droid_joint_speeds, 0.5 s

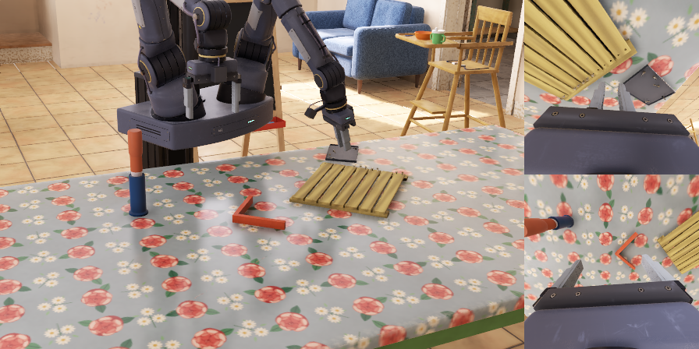R joints 16 15 2 93 -21 69 13, 433 -372 1022, 0 0 -100, 34 94 0, 110. L joints -47 63 -42 95 1 39 85, 499 113 836, 10 29 -95, -91 42 3, 23. Torso joints 508. Base. Camera 1514 -1470 1446, -60 72 -36, 76 65 2

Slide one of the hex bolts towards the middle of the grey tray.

[0.00, 0.00, 0.00, 0.00, 0.00, 0.00, 0.00, 0.00, 0.41, -0.31, 0.13, 0.41, 0.45, -0.26, 0.12, 0.79, 0.000, 0.000, 0.000, 0.000]
